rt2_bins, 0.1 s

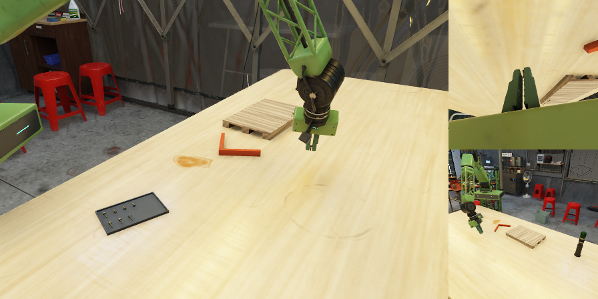R 929 275 61, 7 38 -92, -98 20 1, 6. Base. Camera 724 -610 506, -5 89 -45, 100 5 0

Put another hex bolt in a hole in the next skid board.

0 128 128 128 128 128 128 255 138 145 135
